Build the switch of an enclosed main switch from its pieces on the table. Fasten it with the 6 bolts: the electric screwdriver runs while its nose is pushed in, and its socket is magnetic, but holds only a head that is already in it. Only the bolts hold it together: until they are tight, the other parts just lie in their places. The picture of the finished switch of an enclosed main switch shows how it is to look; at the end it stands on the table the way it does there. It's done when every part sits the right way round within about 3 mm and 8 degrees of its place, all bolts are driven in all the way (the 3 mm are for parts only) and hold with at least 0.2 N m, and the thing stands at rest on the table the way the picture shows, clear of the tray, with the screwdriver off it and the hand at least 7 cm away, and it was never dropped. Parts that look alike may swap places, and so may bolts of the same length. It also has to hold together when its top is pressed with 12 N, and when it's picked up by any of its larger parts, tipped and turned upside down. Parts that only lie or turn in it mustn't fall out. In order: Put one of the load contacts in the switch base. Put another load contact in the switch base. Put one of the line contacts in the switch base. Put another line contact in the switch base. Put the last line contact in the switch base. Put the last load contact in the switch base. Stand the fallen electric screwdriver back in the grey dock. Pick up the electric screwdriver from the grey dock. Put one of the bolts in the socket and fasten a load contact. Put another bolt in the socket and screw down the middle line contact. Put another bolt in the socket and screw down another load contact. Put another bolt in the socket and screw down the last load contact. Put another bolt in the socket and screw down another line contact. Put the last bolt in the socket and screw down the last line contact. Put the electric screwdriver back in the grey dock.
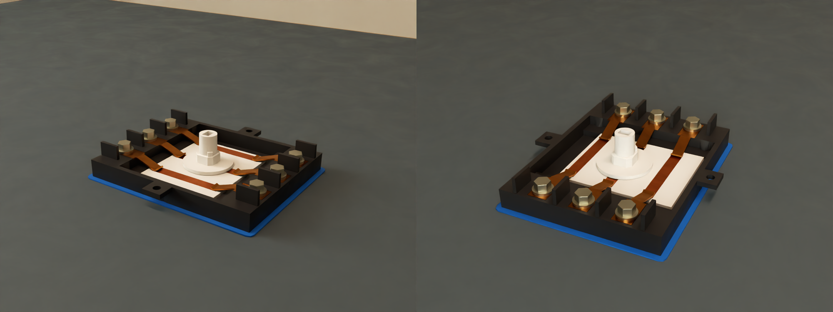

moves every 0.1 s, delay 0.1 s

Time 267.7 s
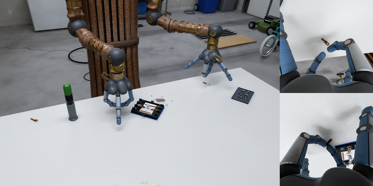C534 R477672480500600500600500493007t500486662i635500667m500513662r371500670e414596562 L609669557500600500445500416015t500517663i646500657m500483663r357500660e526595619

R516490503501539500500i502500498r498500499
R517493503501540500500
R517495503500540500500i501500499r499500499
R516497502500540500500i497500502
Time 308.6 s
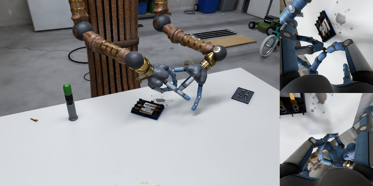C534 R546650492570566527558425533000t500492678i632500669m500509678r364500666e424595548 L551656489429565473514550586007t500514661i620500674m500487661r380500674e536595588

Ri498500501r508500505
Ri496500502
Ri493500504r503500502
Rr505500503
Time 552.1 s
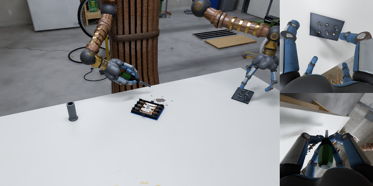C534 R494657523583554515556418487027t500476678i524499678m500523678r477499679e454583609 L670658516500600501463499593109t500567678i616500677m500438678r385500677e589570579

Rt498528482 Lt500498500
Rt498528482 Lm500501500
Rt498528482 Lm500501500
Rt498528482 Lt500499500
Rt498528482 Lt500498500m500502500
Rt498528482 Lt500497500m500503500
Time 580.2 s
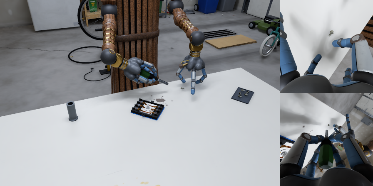C534 R521653524582554521557418490027t500476678i524499678m500523678r478499679e453583610 L582674543501600500401501513059t500540670i646500657m500461670r360500663e564585644

R500490513499504499500t497529481
R499493509500503499500t497529481e492496512
Rt497529481
R500498501t497529481
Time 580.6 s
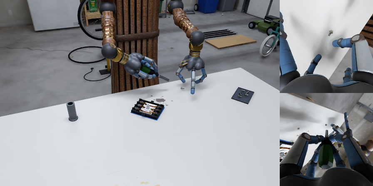C534 R521650529583554516556418487027t500476678i524499678m500523678r478499679e450581616 L582674544501600500401501513059t500540670i646500657m500461670r360500663e564584644

Rt497529481
Rt497529481
Rt497529481r539498473
Rt497529481
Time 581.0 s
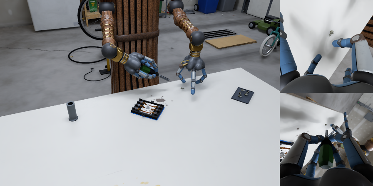C534 R521650529583554516556418487027t500476678i524499678m500523678r478499679e450581616 L582674543501600500401501513059t500540670i646500657m500461670r360500663e564584644

Rt497529481
Rt497529481
Rt497529481
R501499501t497529481 L501499501500498500500t500502503m500498503
R504501501t497529481 L502499501500493500500
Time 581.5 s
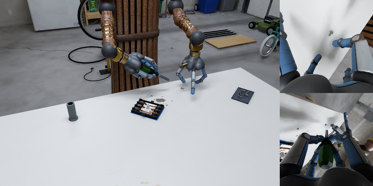C534 R521650529583554516555418487027t500476678i524499678m500523678r478499679e450581616 L582674543501600500401501512059t500540671i646500657m500461670r360500663e564584644

R508505502t497529481 L504499501500487500500t500503504m500497504
R513509504t497529481 L507499502500481500500t500503504m500497504
R518511505t497529481 L507498503500481500500
R520512505t497529481 L505498502499487500500t500502503m500498503
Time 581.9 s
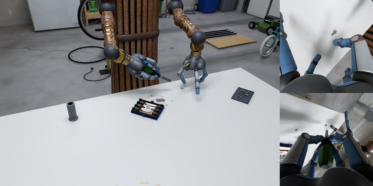C534 R526653530583553516555418487027t500476678i524499678m500523678r478499679e450581615 L584673544500600501401501489067t500544676i646500657m500457675r360500663e563584644

R520512505499501501500t497529481 L502499501499494500500
R518512506t497529481 L500500501500498500500
R515510506t497529481
R510506503t497529481
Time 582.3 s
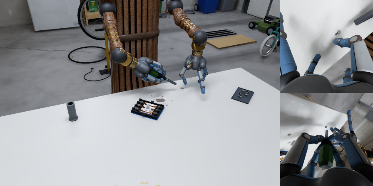C534 R535659532583554515556418488027t500476678i524499678m500523678r478499679e451582614 L585673544500600500402500480070t500545678i646500657m500455678r360500663e563584644

R505503502t497529481 L500499501
Rt497529481
Rt497529481
Rt497529481
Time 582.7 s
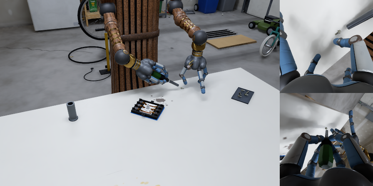C534 R537661532583554515556418487027t500476678i524499678m500523678r478499679e451582613 L585673544500600500402500480070t500545678i646500657m500455678r360500663e563584644

Rt497529481
Rt497529481
Rt497529481
Rt497529481
Rt497529481
Rt497529481
Rt497529481
Rt497529481
Rt497529481
Rt497529481m498466477
Rt497529481
Rt497529481
Rt497529481m499466477
Rt497529481r538499474
Rt497529481
Rt497529481r539499473
Rt497529481
Rt497529481
Rt497529481
Rt497529481
Rt497529481
Rt497529481
Rt497529481
Rt497529481
Rt497529481
Rt497529481
Rt497529481
Rt497529481
Rt497529481
Rt497529481
Rt497529481
Rt497529481
Rt497529481
Rt497529481
Rt497529481
Rt497529481
Rt497529481
Rt497529481
Rt497529481
Rt497529481
Rt497529481
Rt497529481
Rt497529481
Rt497529481
Rt497529481
Rt497529481
Rt497529481
Rt497529481
Rt497529481i467498479
Rt497529481
Rt497529481
Rt497529481
Rt497529481
Rt497529481
Rt497529481
Rt497529481
Rt497529481
Rt497529481
Rt497529481
Rt497529481
Rt497529481m498466478
Rt497529481
Rt497529481
Rt497529481
Rt497529481
Rt497529481
Rt497529481
Rt497529481
Rt497529481
Rt497529481
Rt497529481
Rt497529481
Rt497529481
Rt497529481i468499479
Rt497529481
Rt497529481
Rt497529481
Rt497529481
Rt497529481
Rt497529481r538498474
Rt497529481
Rt497529481
Rt497529481r539499473
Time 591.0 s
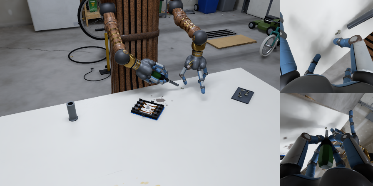C534 R537661532583554515556418487027t500476678i524499678m500523678r478499679e451582613 L585673544500600500402500481070t500545678i646500657m500455678r360500663e563584644

Rt497529481
Rt497529481
R500500501t497529481r538498474 L499501499
R501500501t497529481 L498503498500501500500
R503501502500501501500t497529481m499466478 L496505496500502500500
R504502503t497529481r539499473 L494506494500503500500
R504503504499501501500t497529481 L495506494500503500500
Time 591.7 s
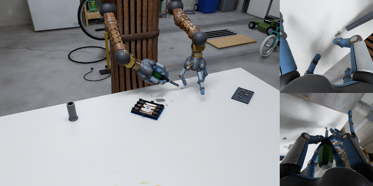C534 R538661533582555514556419487027t500476678i524499678m500523678r478499679e451582613 L584675542500600501402500483070t500545678i646500657m500455678r360500663e563585642

R504503504499501501500t497529481 L496506496
R504502504500501501500t497529481 L497505499
R504502503500502502500t497529481 L499504500
R504502503t497529481
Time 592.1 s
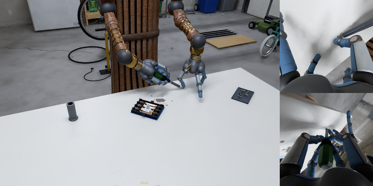C534 R540663534582556513558419486027t500476678i524499678m500523678r478499679e451581615 L583678541500600501401500485070t500545678i646500657m500455678r360500663e564585640

R504502503500501501500t497529481 L500501501
R504501502t497529481
R504500502t497529481 Lt500501500
R503500501502502501500t497529481 L499501501
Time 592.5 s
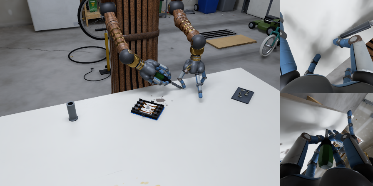C534 R542664534581557512559420485027t500476678i524499678m500523678r478499679e451581615 L583678540500600500401500485069t500544678i646500657m500455678r360500663e564585640

R502500501506504501500t497529481
R501500501512508501500t497529481
R500500500518513502500t497529481 Lt500502501
R500500500521515502500t497529481 Lt500503501
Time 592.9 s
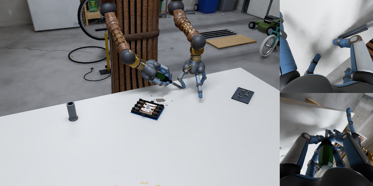C534 R543665534581557512558425469027t500476678i524499678m500523678r478499679e452581615 L583678540500600500401500485068t500543677i646500657m500455678r360500663e564585640

R501500501522515502500t497529481i468498480
R500500501522514502500t497529481r538498474
R500501501522514502500t497529481m499466477e497501495 Lt500504501
R500501500522515502500t497529481
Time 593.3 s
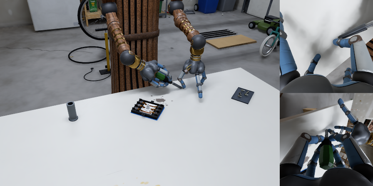C534 R543665534582556513549444433027t500476678i524499678m500523678r478499679e453582614 L583678540500600500401500485069t500544677i646500657m500455678r360500663e564585640

R500500500522515502500t497528481 L499500501500501499500
R500500501520513502500t497528481
R500501501515510501500t497528481 L500501501t500504502
R500502500503502498500t497528482 L500501501500500500500
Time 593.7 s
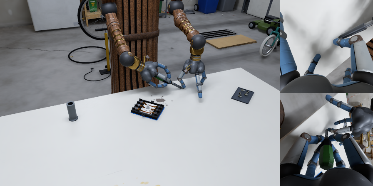C534 R543666534582555514534471411027t500477678i524499678m500523678r478499679e454582613 L583678540500600500401500485070t500544677i646500657m500455678r360500663e564585640

R499502500489493495500t497528482
R499503500480488493500t497528482i468498480
R499504500476486492500t497528482
R499504501475486491500t497528482
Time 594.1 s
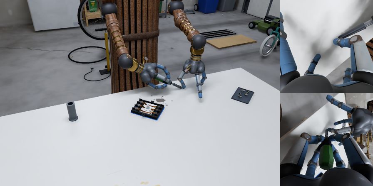C534 R542667534585551514540453421027t500477678i524500678m500523678r477499679e453582611 L583678540500600500401500485070t500544677i646500657m500455678r360500663e564585640

R499504501475487491500t497528482m499465477r539499473
R500504500477489492500t497528482
R500503500480491493500t497528482
R500503500490496494500t497528482
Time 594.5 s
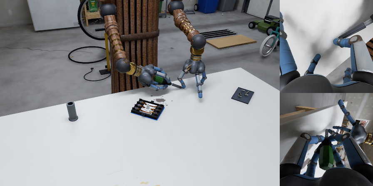C534 R542669534589544514545425451027t500477678i524500678m500523678r477499679e452583608 L583678540500600500401500485070t500544677i646500657m500455678r360500663e564585640

R500504501503502496500t497528482
R501505501512505497500t497528482
R501505501515506498500t497528482r538499474
R501504500513505499500t497528482 L499500502
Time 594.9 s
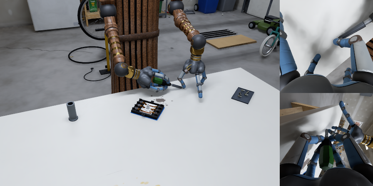C534 R541671534592538514539427444027t500477678i524500678m500523678r478499679e453584604 L583678540500600500401500485069t500544677i646500657m500455678r360500663e564585640

R501502500509504499500t497528482 L499499502
R501501501505502499500t497528482r539499473 L500497502t500504501
R500499502t497528482 L501495502
R499497502499500501500t497528482r538499474 L503493504
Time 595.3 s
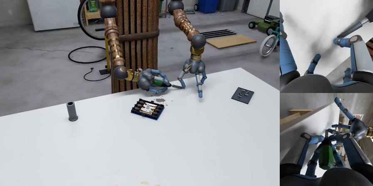C534 R541672534593535514535434434027t500477678i524500678m500523678r478499679e453584603 L583677541500600500401500485072t500547678i646500657m500455678r360500663e563585641

R497494501499500503500t497528482 L506491506t500499500
R497491500499500504500t497528482 L507492506t500497499
R496490500499500504500t497528482r539499473 L505493504
R495486500499500506500t497528482 L503496503t500498499
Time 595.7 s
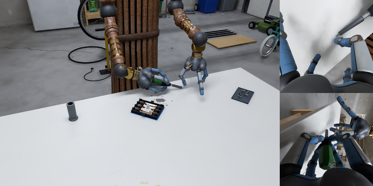C534 R540670534591539514538435434027t500477678i524500678m500523678r477499679e453583607 L586674543500600500401500485072t500546678i646500657m500455678r360500663e563584643

R493482500499500507500t497528482
R493482499499500507500t497528482 L500499501
R494484499499500507500t497528482
R496488499499500505500t497528482m500465476
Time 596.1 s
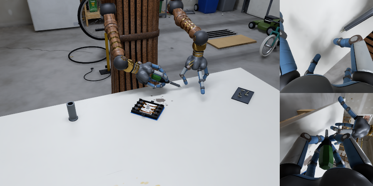C534 R537663533586549513545439435027t500477678i524500678m500523678r478499679e451582614 L586673543500600500401500485070t500545677i646500657m500455678r360500663e563584643

Rt497528482
R500498501t497528482
Rt497528482
Rt497528483i469498481
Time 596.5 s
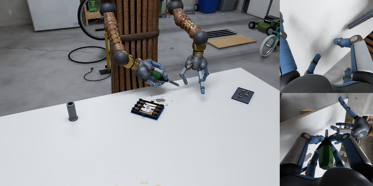C534 R537661533584552513547440436027t500477678i524500678m500523678r478500679e451581615 L586673543500600500401500485070t500545677i646500657m500455678r360500663e563584643

Rt497528483
Rt497528482
Rt497528482
Rt497528482
Rt497528482r539499472
Rt497528482
Rt497528482
Rt497528482
Rt497528482
Rt497528482
Rt497528482
Rt497528482
Rt497528482
Rt497528482
Rt497528482
Rt497528482
Rt497528482
Rt497528482
Rt497528482
Rt497528482
Rt497528482
Rt497528482
Rt497528482
Rt497528482
Rt497528482
Rt497528482
Rt497528482
Rt497528482
Rt497528482
Rt497528482
Rt497528482
Rt497528482
Rt497528482
Rt497528482
Rt497528482
Rt497528482
Rt497528482
Rt497528482
Rt497528482
Rt497528482
Rt497528482
Rt497528482
Rt497528482
Rt497528482
Rt497528482
Rt497528482
Rt497528482
Rt497528482
Rt497528482
Rt497528482
Rt497528482
Rt497528482
R499498500500500501500t497528482 L501499500t500499500m500501500
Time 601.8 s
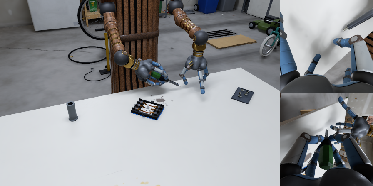C534 R537661533585552513547440436027t500476678i524499678m500523678r478499679e451581615 L586673543500600500401500485070t500545677i646500657m500455678r360500663e563584643

R499494496500499503500t497528482 L505500499500502500500t500499499m500501499r495500496
R500488492499499506500t497528482 L512500497500505500500t500497496m500503496r494500495
R501481484499499510500t497528482 L522499493500508500500t500497499i500500501m500504499
R501476477499499515500t497528482 L532498491500511500500t500491497i498500503m500512496r500500499
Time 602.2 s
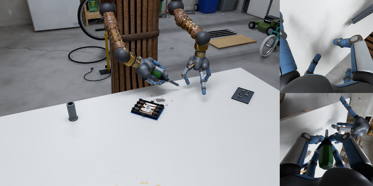C534 R537657529579560514553444437027t500476678i524499678m500523678r478499679e450582613 L592673541500600500400500493065t500542675i646500657m500458675r355500659e564585640

R501471469498498520500t497528482i470499481 L541499490500514500500t500484493i494500505m500522490r505500504
R502468464498497523500t497528482 L547500488499516500500t500483491i493500506m500524487r508500506
R503471462499497524500t497528483i470499482m499464476 L550500486499517500500t500484491i492500506m500523487r508500506
R504477462499497525500t497528483r540499472 L551498485500517499500t500489492i494500505m500516487
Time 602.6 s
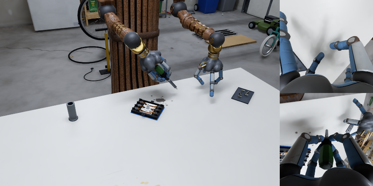C534 R537646514555583514571463440027t500476678i524499678m500523678r478499679e453585598 L612674536499600500401499517022t500524667i640500663m500482664r362500664e568585628

R504481461499497525500t496528483 L549497485500517499500t500496496i498500502m500504493r501500501
R504484461499497525500t496528483 L548497486500517499500t500504499i505500496m500491500r494500495
R504487461499497525500t496528482 L547498486500517499500t500509501i509500493m500483506r490500492
R504491460499497525500t496528482 L547499486500517499500t500502500i508500493m500491506r491500493
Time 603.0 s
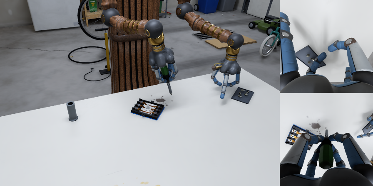C534 R538640496519597514582492443027t500476678i525499678m500523678r478500679e463584570 L634673529499600500410499543022t500523663i641500662m500481659r360500662e576583613

R504497460499497526500t496528482 L548499487500517499500t500501500m500494504
R504502461499497525500t496528482 L548497486499517499500t500496499m500501501r498500498
R503505464499497522500t496528482i469499481 L545497486499516499500t500497498i499500500m500503498r501500500
R502506470499498519500t497528482 L539497488500514499500t500495497i494500505m500508496r504500503
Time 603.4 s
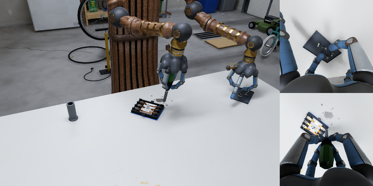C534 R538642479481597514582523447027t500477678i525499678m500523678r478500679e478574544 L656673522499600500424499565025t500522662i645500658m500477663r357500660e588578597

R500506479499499514500t497528482 L529497491500511499500t500493495i492500506m500512492r505500504
R499504487499499508500t497528482 L520497495500508499500t500492495i492500506m500513492r506500505
R498501495499499503500t497528482 L509497498t500494497i492500506m500509495r505500504
R498498500t497528482m499464475 L502497500499501499500t500504505i507500495m500492507r494500495
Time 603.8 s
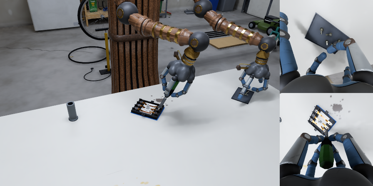C534 R538644471466593513578535448027t500477678i525499678m500523678r478500679e486568535 L666673519499600501433499574004t500514657i636500665m500490655r366500668e595574591

Rt497528482 L499498500i510500493r494500495
Rt497528482 Lt500506505m500490507
Rt497528482 Lr495500496
Rt497528482
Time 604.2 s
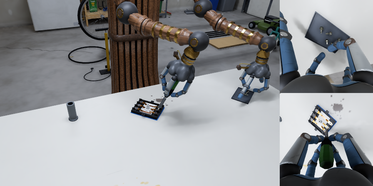C534 R538644472467593513578535448027t500477678i525499678m500523678r478500679e485568535 L666673519500600500434500575020t500520663i645500659m500480663r364500666e595574591

Rt497528482 Lr495500496
Rt497528482 Lr495500496
Rt497528482 Lr495500496
Rt497528482 Lr495500495
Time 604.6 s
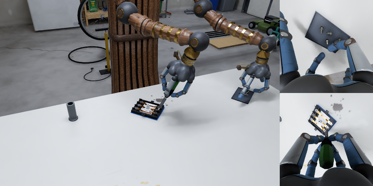C534 R538644472467594513578535448027t500477678i525499678m500523678r478500679e485568535 L666673519500600500433500575020t500520663i644500659m500480663r358500661e595574591

Rt497528482
Rt497528482
Rt497528482r539498472
Rt497528482
Rt497528482
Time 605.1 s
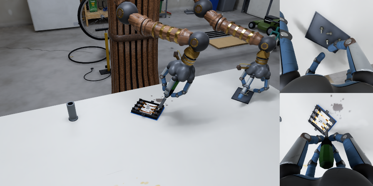C534 R538644472467594513578535448027t500477678i525500678m500523678r478500679e485568535 L666673519500600500433500575020t500520663i644500659m500480663r354500657e595574591

Rt497528482r540498472
Rt497528482
Rt497528482
Rt497528482r539498472
Rt497528482
Rt497528482
Rt497528482
Rt497528482
Rt497528482
Rt497528482
Rt497528482
Rt497528482
Rt497528482
Rt497528482
Rt497528482
Rt497528482
Rt497528482
Rt497528482
Rt497528482m498464475
Rt497528482
Rt497527482
Rt497527483
Rt497527483
Rt497527483r539498473
Rt497527483
Rt497527483
Rt497527483
Rt497527483
Rt497527483
Rt497527483
Rt497527483
Rt497527483
Rt497527483
Rt497527483
Rt497527483
Rt497527483
Rt497527483
Rt497527483
Rt497527483
Rt497527483
R498499502t497527483
R496500504t497527483
R495503506t497527483
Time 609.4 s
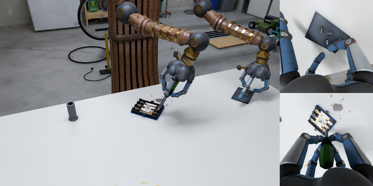C534 R538645472467594513578535448027t500477678i525500678m500523678r478500679e485569536 L666673519500600500433500575020t500520663i644500659m500480663r354500657e595574591

R495504507t497527483
R495503506t497527483
R497503505501500499500t497527483
R498503503t497527483
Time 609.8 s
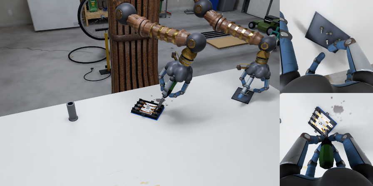C534 R536647475467594513578535448027t500477678i525500678m500523678r478500679e483570538 L666673519500600500433500575020t500520663i644500659m500480663r354500657e595574591

R498502501500500500500t497527483
R499501500t497527483
R500501501t497527483
R501501500t497527483
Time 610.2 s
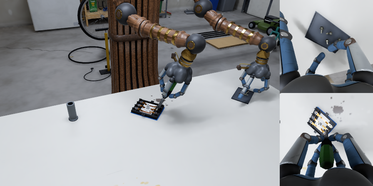C534 R537648475467594513578535448027t500477678i525500678m500523678r478500679e484570538 L666673519500600500433500575020t500520663i644500659m500480663r354500657e595574591

R502501500t497527483r538498473
R502500499t497527483i468499480r539498472
R502499499t497527483m499463474r539498473
R502498498t497527483
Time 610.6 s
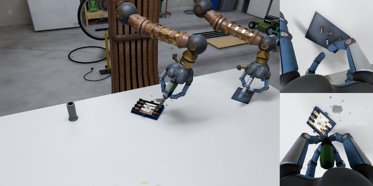C534 R538649474467593513578535448027t500477678i525500678m500523678r478500679e485569536 L666673519500600500433500575020t500520663i644500659m500480663r354500657e595574591

R502498498t497527483
R501497500t497527483
R500497501t497527483
Rt497527483
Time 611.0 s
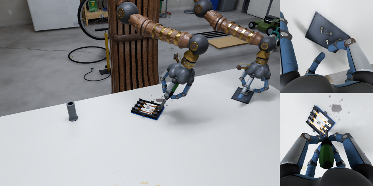C534 R539648474467593513578535448027t500477678i525500678m500523678r478500679e486568536 L666673519500600500433500575020t500520663i644500659m500480663r354500657e595574591

Rt497527483
Rt497527483
Rt497527483
R497499501499500498500t497527483
R494498503498500496500t497527483
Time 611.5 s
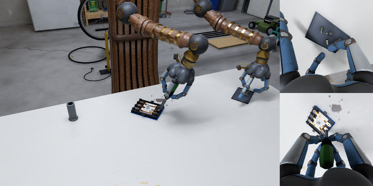C534 R539648474468594513579534448027t500477678i525500678m500523678r478500679e485569537 L666673519500600500433500575020t500520663i644500659m500480663r354500657e595574591

R491497504498500494500t497527483
R490497504497500493500t497527483
R490497505496500493500t497527483
R489497505496500493500t497526483
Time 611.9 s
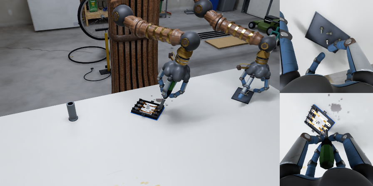C534 R535647475478597508582523447027t500477678i525500678m500523678r478500679e477575544 L666673519500600500433500575020t500520663i644500659m500480663r354500657e595574591

R489497505496500492500t497526483
R488497505496501492500t497527483
R488498506497501492500t497527483
R488499505497500492500t497526483
